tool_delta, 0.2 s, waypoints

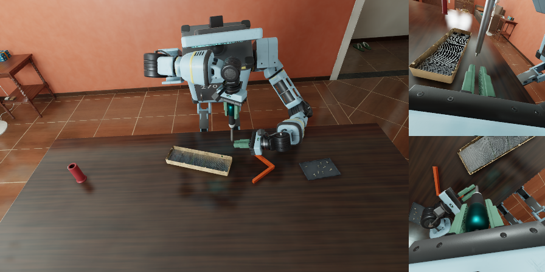R 66 628 774, 0 100 0, -83 0 55, 34. L 91 815 776, -93 26 26, 27 0 96, 9. Base. Camera 887, -6 69 72, 100 8 0

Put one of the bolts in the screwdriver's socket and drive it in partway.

R564542510500501486485 L500500500500499498501 B500500500
